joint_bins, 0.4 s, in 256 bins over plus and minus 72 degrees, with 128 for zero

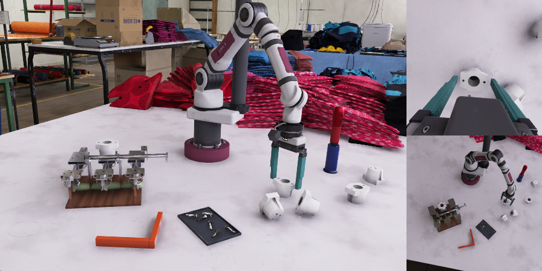R joints -60 39 106 -11 41 -106, 199 344 50, 0 0 -100, 42 91 0, 79. Camera 1215 547 495, -87 -40 -30, -43 90 3

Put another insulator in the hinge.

128 129 128 128 127 128 161
